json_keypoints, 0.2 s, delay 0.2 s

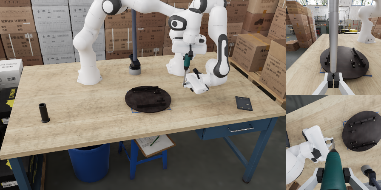R 463 209 327, 0 0 -100, -33 -95 0, 36. L 463 220 133, 0 -100 -10, -100 0 0, 2. Camera 1710 -426 961, -80 23 -56, 26 97 4
{"right": {"points": [463.1, 209.0, 447.2, 472.7, 236.1, 327.3, 454.2, 182.7, 327.1]}, "left": {"points": [463.3, 339.8, 144.5, 452.3, 220.4, 133.2, 474.0, 220.3, 133.1]}}

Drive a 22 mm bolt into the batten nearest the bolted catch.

{"right": {"points": [463.5, 208.0, 445.5, 474.9, 228.9, 325.5, 452.9, 187.8, 325.4]}, "left": {"points": [463.3, 339.9, 144.9, 453.1, 220.5, 133.7, 473.1, 220.4, 133.6]}}
